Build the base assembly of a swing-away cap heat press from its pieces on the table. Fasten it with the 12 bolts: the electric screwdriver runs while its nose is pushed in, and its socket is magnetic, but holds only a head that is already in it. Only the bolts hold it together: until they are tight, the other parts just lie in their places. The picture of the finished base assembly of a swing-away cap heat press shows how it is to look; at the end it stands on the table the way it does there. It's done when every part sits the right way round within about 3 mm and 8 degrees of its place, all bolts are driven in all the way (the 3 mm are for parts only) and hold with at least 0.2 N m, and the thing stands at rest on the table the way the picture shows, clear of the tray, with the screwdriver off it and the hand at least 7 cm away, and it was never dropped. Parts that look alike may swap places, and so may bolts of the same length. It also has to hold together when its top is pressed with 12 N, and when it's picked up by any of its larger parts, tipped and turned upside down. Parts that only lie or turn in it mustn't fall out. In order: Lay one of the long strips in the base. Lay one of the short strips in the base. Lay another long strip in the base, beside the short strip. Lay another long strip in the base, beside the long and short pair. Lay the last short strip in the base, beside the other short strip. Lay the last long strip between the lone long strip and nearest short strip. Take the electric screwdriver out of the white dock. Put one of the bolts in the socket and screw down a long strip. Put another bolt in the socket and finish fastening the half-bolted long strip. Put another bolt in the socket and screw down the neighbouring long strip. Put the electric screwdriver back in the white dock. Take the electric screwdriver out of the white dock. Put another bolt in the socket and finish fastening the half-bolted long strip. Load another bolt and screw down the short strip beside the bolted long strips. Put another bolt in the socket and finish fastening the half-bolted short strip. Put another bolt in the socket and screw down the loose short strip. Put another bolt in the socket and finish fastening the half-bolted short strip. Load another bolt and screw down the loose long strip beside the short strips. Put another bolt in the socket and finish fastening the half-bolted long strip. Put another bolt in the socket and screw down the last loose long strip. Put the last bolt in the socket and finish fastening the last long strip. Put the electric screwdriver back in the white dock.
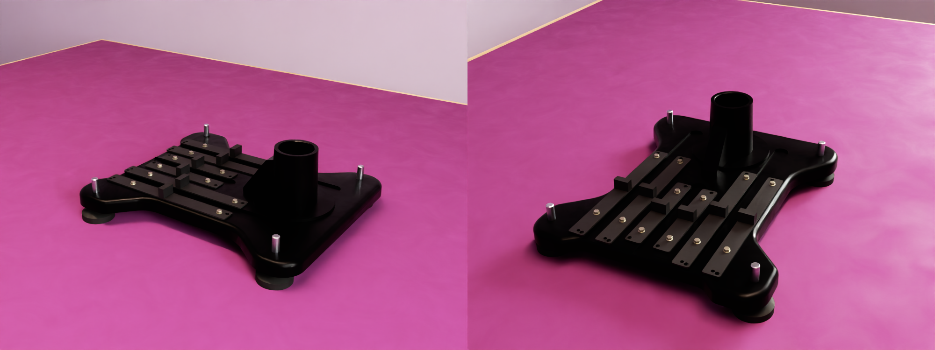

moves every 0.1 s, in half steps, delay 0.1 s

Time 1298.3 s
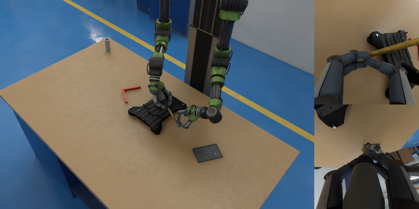C545 R519784530553570453578480559017t500477644i512514646m488508645e514745652 L535809515431572497461465585000t500503628i512497631m488496631e596745581

hold
hold
Li500501500
hold
hold
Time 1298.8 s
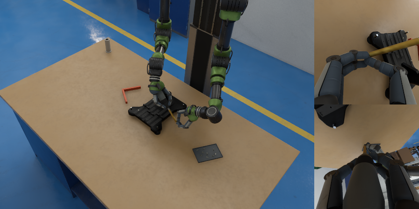C545 R519784530553570453578480559017t500477644i512514646m488508645e514745652 L535809515431572497461465585000t500504629i512496631m488496631e596745581

R501496504m500487493 L500500502
R499494506
R497494506
R497492506 L500498502
R495490507 Lt500499500i500502499m500502499
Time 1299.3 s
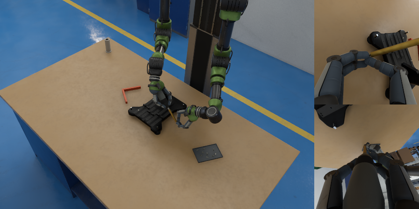C545 R519784530553570453578480559017t500477644i512514646m488508645e514745652 L535809515431572497461465585000t500505629i512496631m488496631e596745581

R494488509 Lt500500501i500500499m500500499
R492486509 L500500502t500500501
R492486511 Lt500501500i500499500
hold
hold
